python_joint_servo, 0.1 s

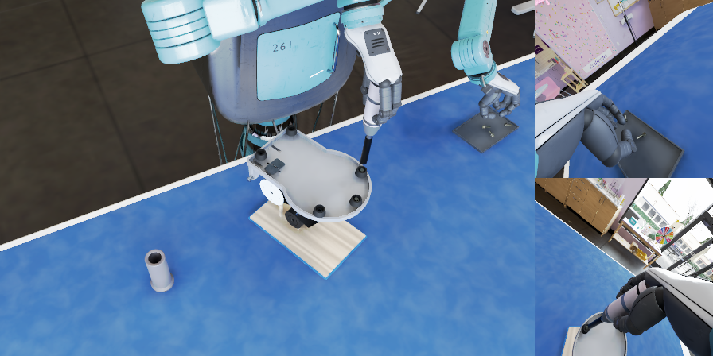R joints 125 18 -87 111 78 -99 101, 461 -28 368, 4 2 -100, 98 -18 4, 27, tips 9 28 124, 25 69 125, 6 71 125. L joints 4 73 -24 129 23 -96 131, 368 447 52, 18 -3 -98, -15 -99 0, 4, tips 18 -33 106, 19 -61 107, 6 -44 74. Torso joints 270. Base. Camera 963 -477 980, -56 28 -78, 44 90 0
right.servo_j([2.180, 0.317, -1.513, 1.942, 1.369, -1.726, 1.767])
right.gripper.move(0.027)
right.move_thumb(0.009, 0.028, 0.124)
right.move_index(0.025, 0.069, 0.125)
right.move_middle(0.006, 0.071, 0.125)
left.servo_j([0.067, 1.266, -0.412, 2.250, 0.401, -1.673, 2.288])
left.gripper.move(0.004)
left.move_thumb(0.018, -0.033, 0.106)
left.move_index(0.019, -0.061, 0.107)
left.move_middle(0.006, -0.044, 0.074)
torso.move(0.270)
base.move(0.000, 0.000, 0.000)

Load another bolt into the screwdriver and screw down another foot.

right.servo_j([2.181, 0.317, -1.512, 1.941, 1.370, -1.727, 1.766])
right.gripper.move(0.012)
right.move_thumb(0.011, 0.045, 0.119)
right.move_index(0.023, 0.061, 0.124)
right.move_middle(0.006, 0.062, 0.122)
left.gripper.move(0.003)
left.move_thumb(0.018, -0.034, 0.106)
